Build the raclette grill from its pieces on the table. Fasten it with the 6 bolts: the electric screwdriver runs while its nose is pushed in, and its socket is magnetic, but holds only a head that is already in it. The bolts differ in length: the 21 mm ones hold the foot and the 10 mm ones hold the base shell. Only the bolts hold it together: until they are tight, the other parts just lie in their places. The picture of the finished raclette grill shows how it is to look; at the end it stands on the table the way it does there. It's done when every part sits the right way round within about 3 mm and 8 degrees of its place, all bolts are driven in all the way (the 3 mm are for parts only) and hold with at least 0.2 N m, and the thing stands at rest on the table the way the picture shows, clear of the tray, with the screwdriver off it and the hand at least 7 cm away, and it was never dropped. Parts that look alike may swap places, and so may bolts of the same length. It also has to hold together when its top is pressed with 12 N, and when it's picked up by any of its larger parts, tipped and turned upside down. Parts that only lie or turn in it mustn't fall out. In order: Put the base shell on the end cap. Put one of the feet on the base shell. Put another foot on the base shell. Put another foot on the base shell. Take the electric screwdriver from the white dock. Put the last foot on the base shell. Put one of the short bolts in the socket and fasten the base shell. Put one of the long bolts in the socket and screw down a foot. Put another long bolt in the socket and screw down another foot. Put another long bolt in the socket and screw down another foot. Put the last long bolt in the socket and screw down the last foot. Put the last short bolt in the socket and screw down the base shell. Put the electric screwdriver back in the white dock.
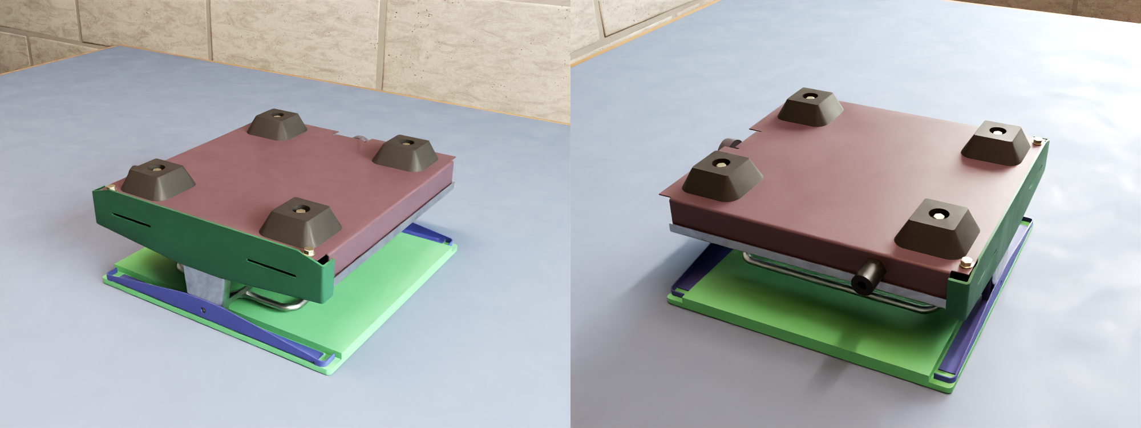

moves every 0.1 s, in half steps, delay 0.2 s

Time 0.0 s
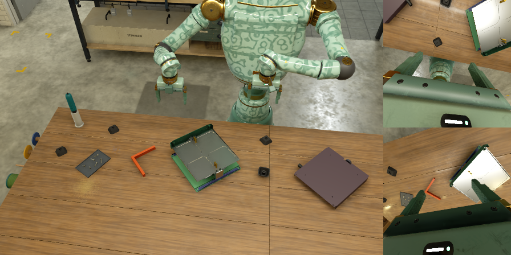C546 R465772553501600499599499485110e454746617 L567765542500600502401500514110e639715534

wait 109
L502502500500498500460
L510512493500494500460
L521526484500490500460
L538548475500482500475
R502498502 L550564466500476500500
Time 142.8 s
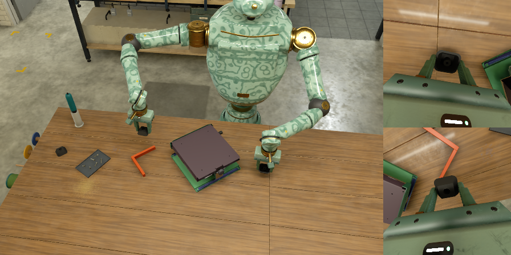C546 R432807537498600501403498525050e419727607 L571833499500600501403500526051e631773540

R587494433500472498500e528496416
R585496435500472500500
R584498438498472500500
R586500437498470500500
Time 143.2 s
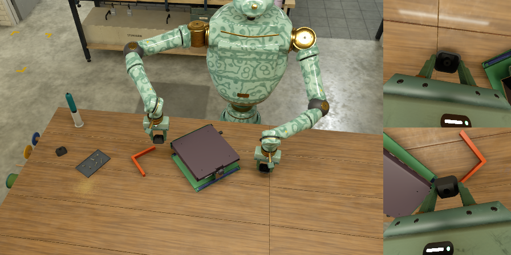C546 R451806522499600500400499504050e423727590 L571833499500600501403500526051e630774540

R585500435498470500500
R587500433500470500500
R587498435500472498500
R585498435498472498500
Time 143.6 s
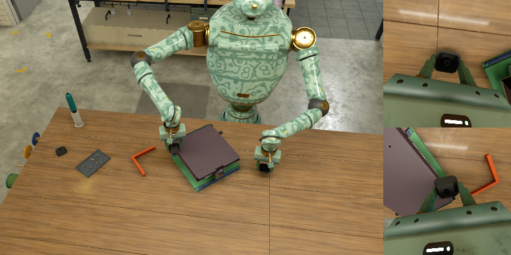C546 R469806509498600500402498482050e433728572 L571833499500600501403500526051e630774540

R581498434498472500500
R579500434498472500500
R574508440498474500500
R557526458498480500500
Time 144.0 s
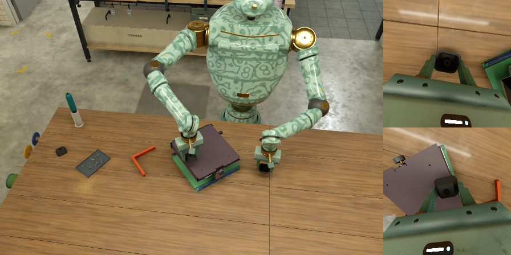C546 R488806495499600500408499462050e448729557 L571833499500600501403500526051e630774540

R534536477498488500500
R514534493498494500500
R500522500
R496510502
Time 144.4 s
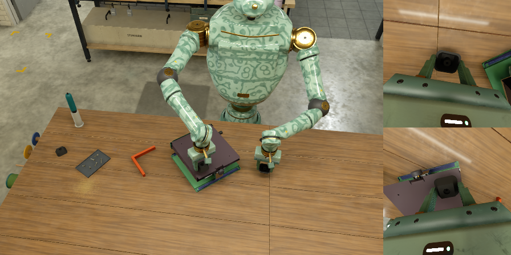C546 R499812487499600500413499450050e463733548 L571833499500600501403500526051e630774540

R498502502
hold
hold
hold
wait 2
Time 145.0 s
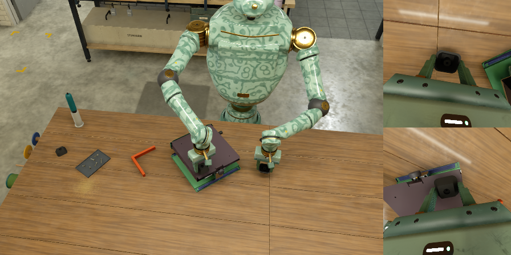C546 R498814487499600499414498450050e463735548 L571833499500600501403500526051e630774540

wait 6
R500504504
R498514506500500498500
R498518506
R498516504
R500510502
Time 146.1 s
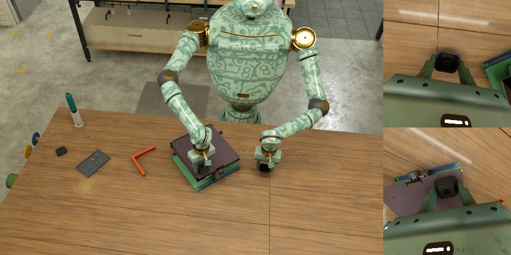C546 R498816488499600499413499450050e463736548 L571833499500600501403500526051e630774540

R500504502500498500514
R500502502500498500512
R500502502500500500500
hold
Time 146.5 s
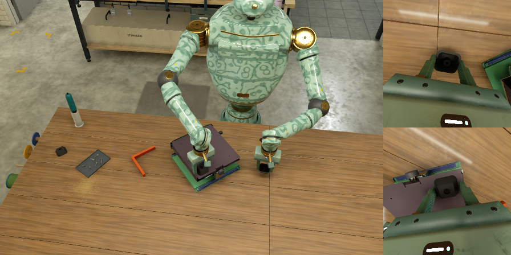C546 R498818488500600499414499449063e463737549 L571833499500600501403500526051e630774540

hold
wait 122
R500498502 L498498502500500502500
R502488502 L494492502499502508500
R502472502 L488482503497504516500
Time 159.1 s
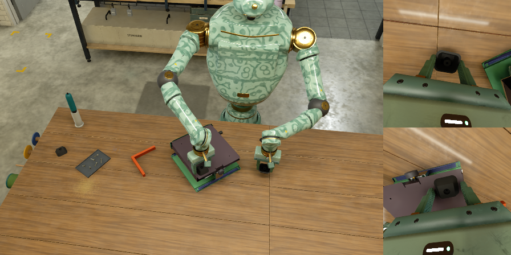C546 R498818488499600499414499449062e463737549 L571833499500600501403500526051e630774540

R502454504 L480470505494504527500
R506448506502504494508 L475462508493506535500
R515456509508518475500 L470460506491508539500
R523468512513532457500 L468458504491508539500
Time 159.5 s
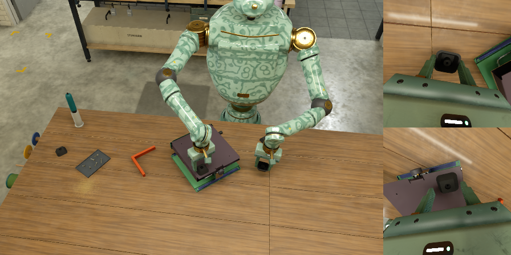C546 R499811489500600499414500450063e461734549 L568829499486599498405487529051e634775542

R529476516518538449500 L466458505491508537500
R531474516522540446500 L464458505491508539500
R531472516524538448500 L466460505489508539500
R529470516528536450500 L466458505489506539500
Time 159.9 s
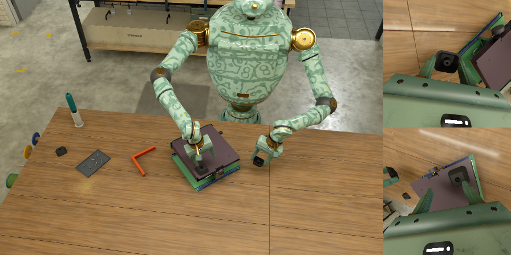C546 R504804491531595506409531472070e455735552 L560820500459591493414464536051e641777547

R529470516532532449500 L468454506487506539500
R529468514536530449500 L471454508487506539500
R531468516540528449500 L473454508487506539500
R529466516540524451500 L473454508487506539500
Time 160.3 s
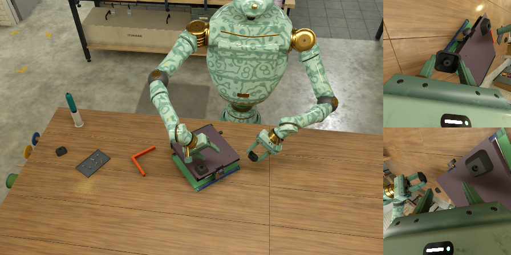C546 R510798494565575513424565505070e452742556 L553811501435575488429445545051e645780552

R525464518542522451500 L472452506487504539500
R525462518547518452500 L472452506487504537500e492528533
R525462518547514452500 L474454506487504537500
R529464516547510452500 L475456508485504539500
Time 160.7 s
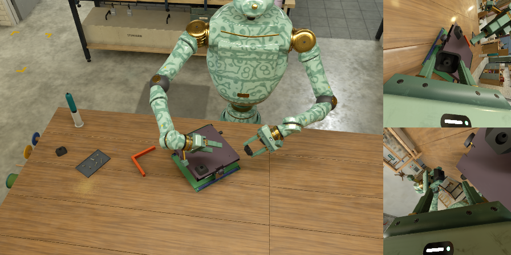C546 R516791498589542517455580539070e452750559 L547801502416553484448433553051e646784559

R531468514541506459500 L475454508485502539500
R539476515534502467500 L475452510485502537500
R553488518 L477454510485502537500
R557498516506500496500 L479458510487500535500
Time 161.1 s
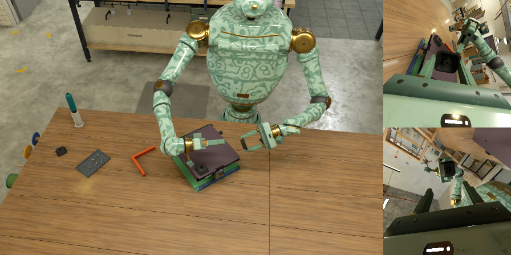C546 R522783501598506519483573566070e456758561 L542791503405526482469428562051e643790566

R547498513 L484468507490500527500
R531498508 L490478505493500517500
L494490502497500508500
R504500502
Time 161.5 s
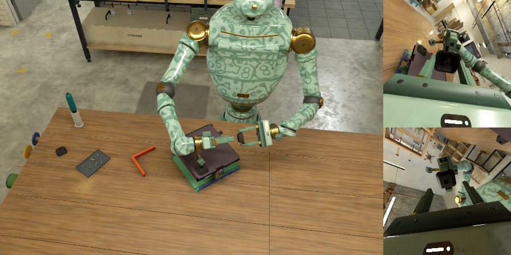C546 R532782503598501519486570570070e458762562 L538783505402503482485429568051e636795572

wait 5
R500498500
hold
hold
hold
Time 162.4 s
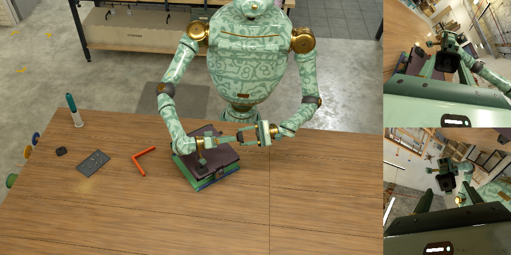C546 R533782504598501519486570570070e458763562 L537782505402501481486429569051e635796573

R500500502500500498496
R508500501
R518498501500498498500
R528498502500496498500
R534498503
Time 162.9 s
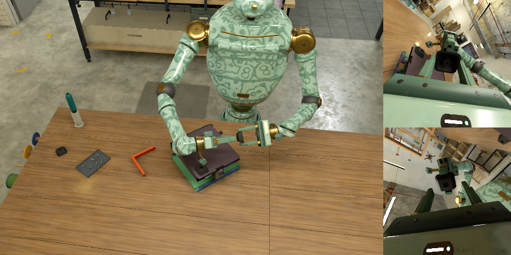C546 R534783504598500519487570570066e458763562 L537782505402501481486429569051e635796573

R532498504
R524498504 L500498502
R514498503
hold
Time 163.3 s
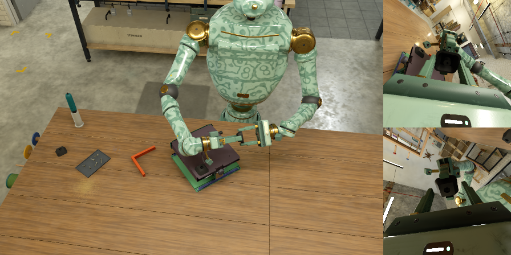C546 R540782504598499521486570570066e462764560 L537782505402501481486429569051e635796573

hold
R500500500500500500478
hold
hold
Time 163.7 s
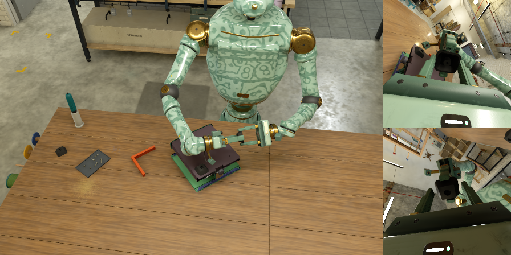C546 R542782504598499520486570570066e462764560 L537782505402501481486429569051e635796573

hold
hold
hold
R500498500500500500490
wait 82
L500500502500500500521
hold
hold
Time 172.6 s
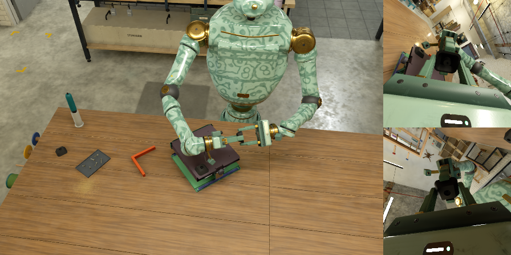C546 R542782504598499521486570570051e462764560 L537782505402501481486429569051e635796573

hold
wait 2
L510498501
L527498506
R496500500 L549498510
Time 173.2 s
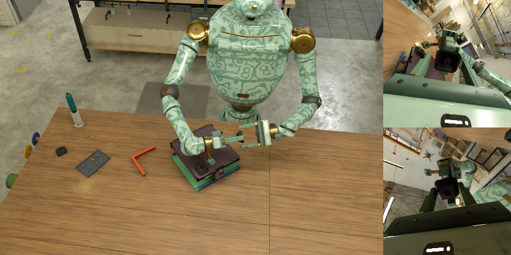C546 R542782504598499521486570570051e462764560 L537782505402501481486429569072e635796573

R488500499 L571498513
R472502498496500502500 L571496513
R456506499491500509500 L553498510
R442514508479498520500 L529498506
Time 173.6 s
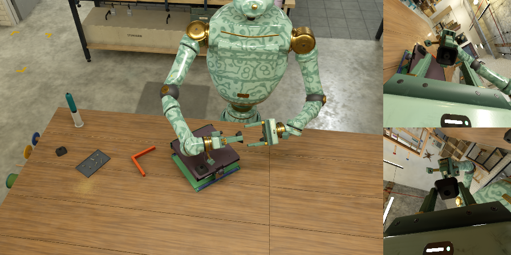C546 R541782504598499521486570570051e462764560 L547782507402501481486429569072e642795576

R435520521462496535500 L512500503
R434528529453492544500
R432534531451488548500
R430534531453484548500e442444528
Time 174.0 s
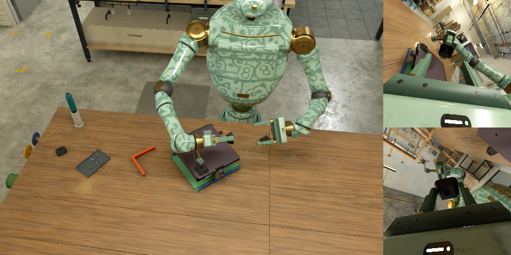C546 R530785505597517520475578558051e453759563 L555782508402501481486429569072e648793579

R430534531456480549500
R428532531458478549500
R426530532460474549500
R424528530464470551500
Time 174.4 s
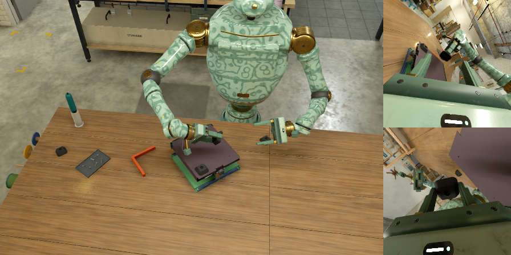C546 R515793512582555517442578525051e440749569 L555782508402501481486429569072e647793580

R426528528466468551500
R426528528470466550500
R422526528472464552500
R420526528476462554500
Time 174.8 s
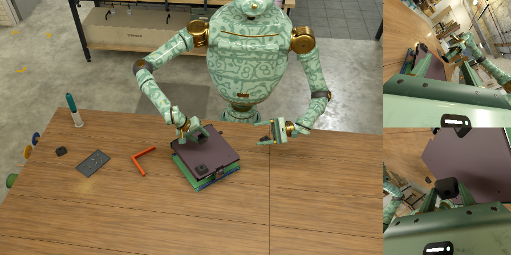C546 R499799518553584511416554490051e433739575 L555782508402501481486429569072e647793580

R418526528480462556500
R432530523487468547500
R453538516492478533500
R477540508497488518500
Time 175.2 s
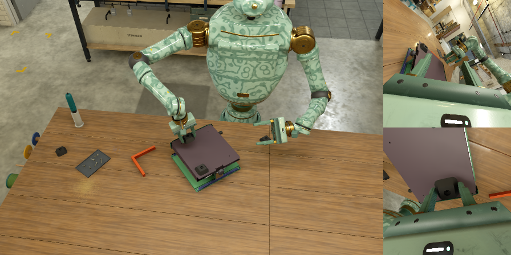C546 R482805524515599502410515459051e429732579 L555782508402501481486429569072e647793580

R490534503
R498522502
hold
R502502502
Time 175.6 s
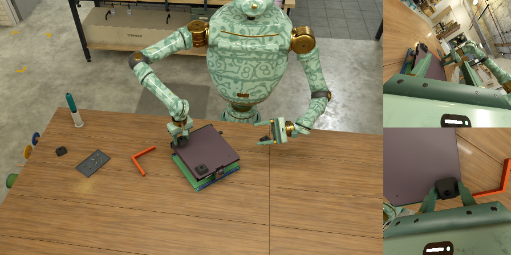C546 R475813526499600500414499449051e429733579 L555782508402501481486429569072e647793580

hold
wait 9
R500502500
R500510500
R500516502500498502500
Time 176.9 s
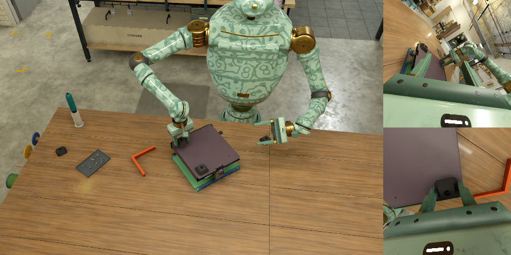C546 R475815526499600500414499449051e430734579 L555782508402501481486429569072e647793580

R500516502
R500512502
hold
R500502500500500500514
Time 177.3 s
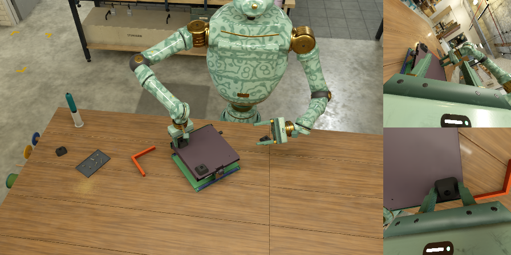C546 R475817526498600500414498449051e430735578 L555782508402501481486429569072e647793580

R500502500500500500511
hold
R500502502
hold
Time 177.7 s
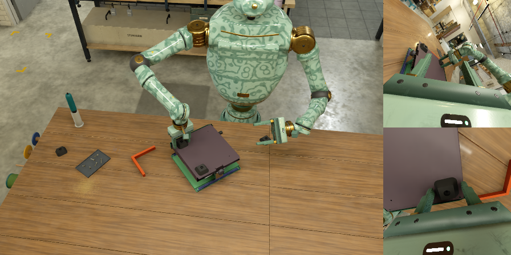C546 R475818526499600500414499449063e430736578 L555782508402501481486429569072e647793580

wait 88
L500500502500500498504
R498486502 L503508508499500490500
R498468502 L509520517499502480500
R500454502 L516536533497502464500e546478501
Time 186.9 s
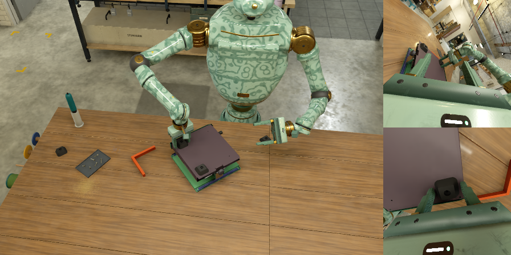C546 R475818526499600500414499449062e430736578 L555782508402501481486429569076e648793580

R502452506 L524552546496502448500
R500466504 L526562554496506440500
L528566558495508438500
L530568558497508436500e531468484
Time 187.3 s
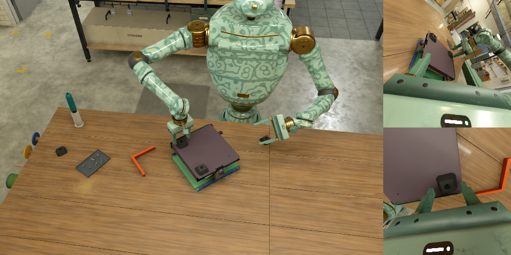C546 R475810527498600500414498449062e429732579 L558790515405525482470436570076e657788579

L534564556497510436500
L536564555499512436500
L538564557501514436500
L538564557503514436500
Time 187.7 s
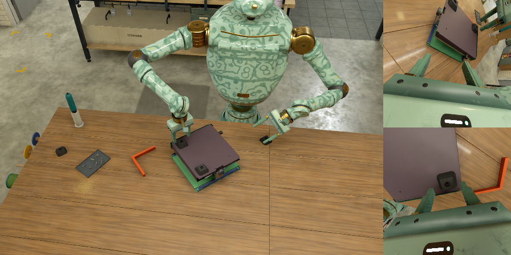C546 R475808527498600500414498449062e429731580 L564804527425565486449457574076e665781576

L536564555503516436500e463512461
L534562556505516437500
L536558557507516437500
L534554548508516447500
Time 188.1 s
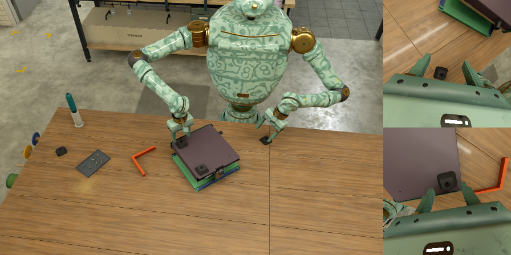C546 R475808527498600500414498449062e429731580 L573818539460592493442481579076e662780569

L527556538507514459500
L514548525506508475500
L505534510
L502518502
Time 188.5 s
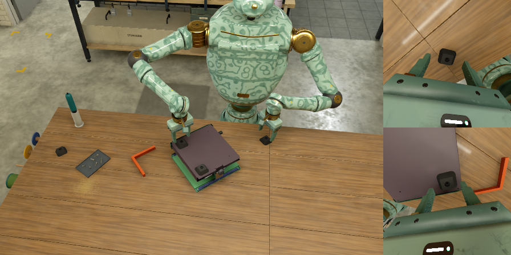C546 R475808527498600500414498449062e429731580 L580830549496600499446499584076e653783563

hold
L500500502
hold
hold
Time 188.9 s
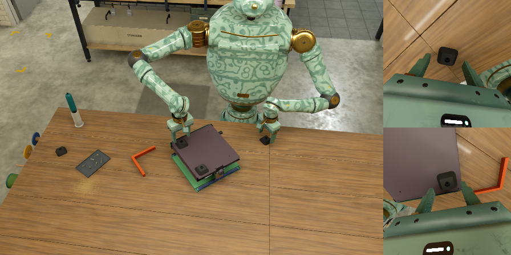C546 R475808527498600500414499449062e429731580 L581835550501600501447500585076e652784564

hold
L500500500
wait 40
L500500502500500500492
L502506502
L504514504500502500500
L504520506
L504524506500502498500
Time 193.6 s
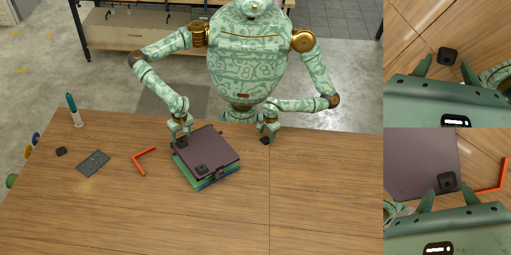C546 R475808527498600500414499449062e429731580 L581835550501600501447500585068e652785564

L504522504
L502518502
L502510502
hold
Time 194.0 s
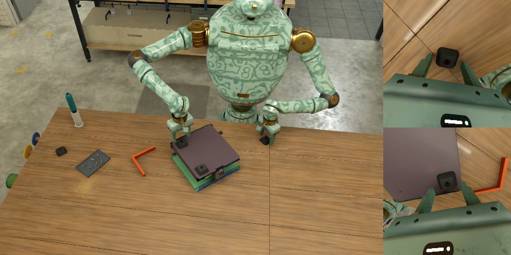C546 R475808527498600500414499449062e429731580 L582840551502600501449500586068e652786566

hold
L500498500500500500476
hold
hold
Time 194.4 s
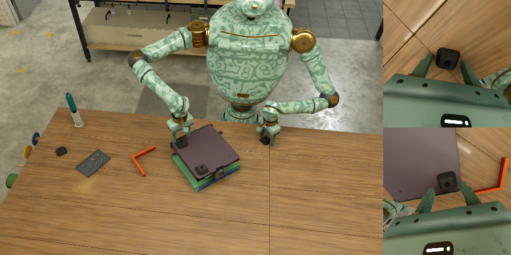C546 R475808527498600500414499449062e429731580 L582841551501600501449500586068e652786567

hold
hold
L500500502498500500496
hold
hold
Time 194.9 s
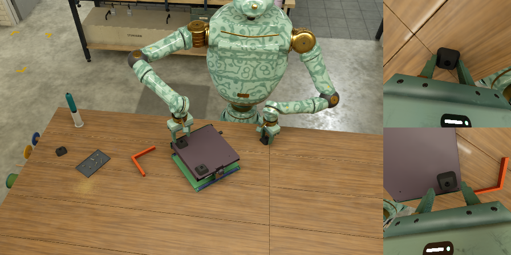C546 R475808527498600500414499449062e429731580 L582841551502600501449500586048e652786567

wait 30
L500500500
hold
hold
hold
L500498500
L498488500
L498474500500498500500
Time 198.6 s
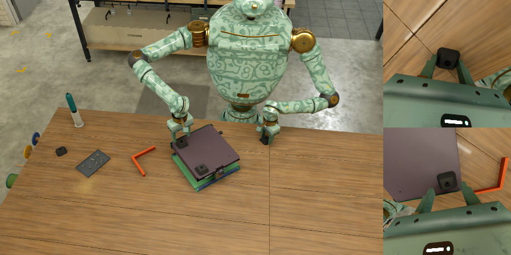C546 R475808527498600500414499449062e429731580 L582841551502600500449501586047e652786567

L496452494500492500500
L491432491500482500500
L483414483502466500500
L476406480502454500500
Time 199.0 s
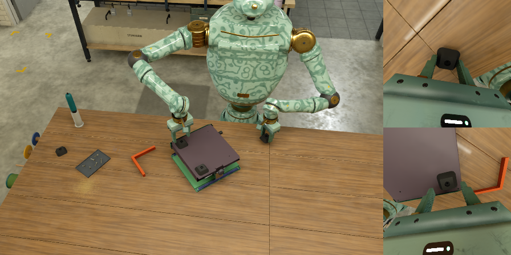C546 R475808527498600500414499449062e429731580 L581836551501600500446501584047e652785565

L470404474500446500500
L464410471500442500500
L449428462502438500500e444444418
L432448451502436500500
